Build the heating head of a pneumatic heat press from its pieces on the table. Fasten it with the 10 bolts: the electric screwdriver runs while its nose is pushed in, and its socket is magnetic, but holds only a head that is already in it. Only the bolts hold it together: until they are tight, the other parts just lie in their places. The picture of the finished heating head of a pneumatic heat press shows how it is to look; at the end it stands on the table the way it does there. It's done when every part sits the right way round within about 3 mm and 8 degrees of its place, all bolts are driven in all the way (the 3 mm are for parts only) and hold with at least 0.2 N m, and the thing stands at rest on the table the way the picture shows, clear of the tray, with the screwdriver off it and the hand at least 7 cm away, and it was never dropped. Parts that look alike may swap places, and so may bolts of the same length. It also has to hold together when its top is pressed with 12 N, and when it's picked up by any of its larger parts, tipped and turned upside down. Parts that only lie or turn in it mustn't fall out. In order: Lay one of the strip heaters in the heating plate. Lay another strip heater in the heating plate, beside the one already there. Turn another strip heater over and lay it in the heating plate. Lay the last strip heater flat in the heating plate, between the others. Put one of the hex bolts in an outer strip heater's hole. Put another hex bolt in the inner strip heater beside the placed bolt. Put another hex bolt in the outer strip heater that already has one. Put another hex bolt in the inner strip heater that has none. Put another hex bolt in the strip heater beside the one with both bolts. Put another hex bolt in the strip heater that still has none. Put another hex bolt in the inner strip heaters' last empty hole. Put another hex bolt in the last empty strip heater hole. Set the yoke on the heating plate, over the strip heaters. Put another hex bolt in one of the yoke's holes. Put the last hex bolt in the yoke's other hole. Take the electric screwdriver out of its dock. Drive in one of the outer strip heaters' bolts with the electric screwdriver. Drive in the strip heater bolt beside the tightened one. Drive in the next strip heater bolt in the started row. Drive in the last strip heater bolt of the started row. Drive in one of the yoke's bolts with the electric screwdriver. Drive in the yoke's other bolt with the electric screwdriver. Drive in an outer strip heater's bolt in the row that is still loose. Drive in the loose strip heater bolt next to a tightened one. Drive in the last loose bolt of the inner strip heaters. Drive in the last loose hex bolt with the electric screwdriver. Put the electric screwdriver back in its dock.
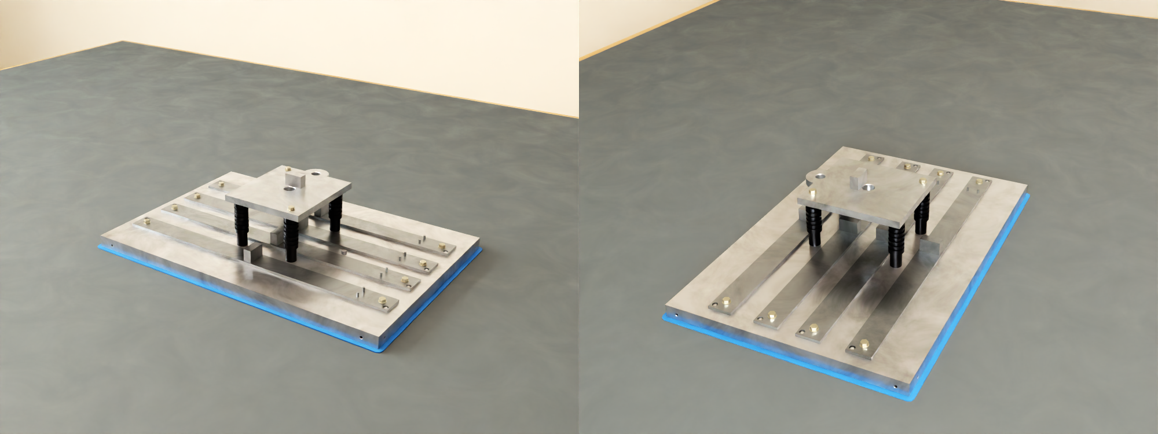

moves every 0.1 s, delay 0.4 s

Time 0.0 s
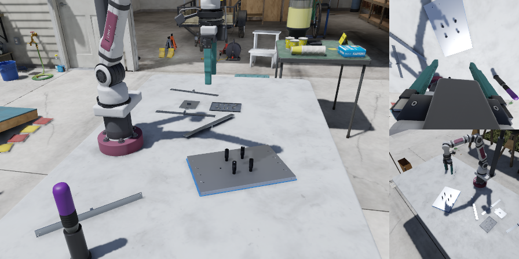C528 R513567459503600499481500402080

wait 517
R500500500500500500496
R503502503500499500500
R507504507500498500486
R514508514500496499500
R521512521499493498487
R527517529499491498500
R531519535500489498486
R532521539500489497500
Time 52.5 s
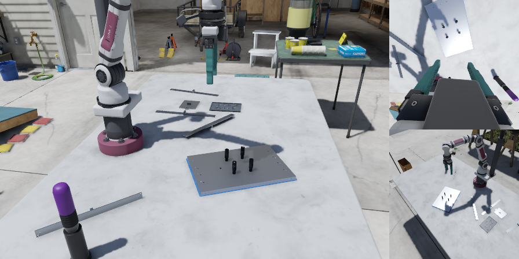C528 R514567460503600499482500402066

R531521542500489497491
R529521543500489497500
R528520545501489496500
R526520548501489496500
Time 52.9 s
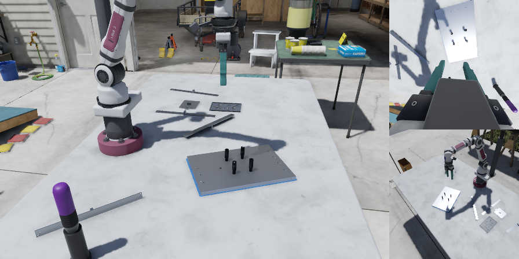C528 R523573470505600499492499400046

R523520550501489497500
R520520550501489497500
R516520549501489497503
R513519551501489497500
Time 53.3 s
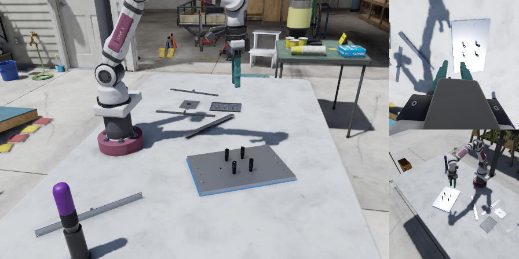C528 R535582488507600499508498400030

R511518552502490497500
R508517553502490497495
R505516554502490497500
R504516553502490497500
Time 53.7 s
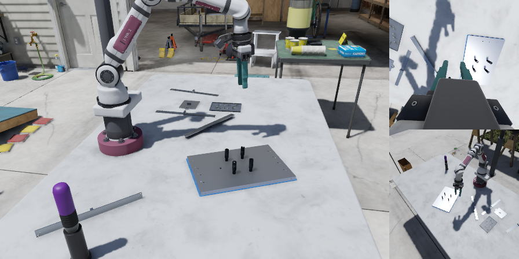C528 R545591511511599500525498403030

R504518553502490497500
R502517554502490497500
R499517554502490498500
R496516554502490498500
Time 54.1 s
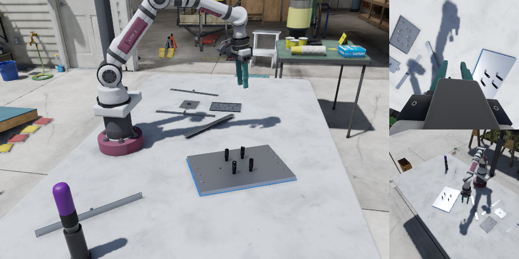C528 R548598531514599503537497407032

R493516554502490498500
R490517554503490498500
R488517553503491498500
R486516552503491498500
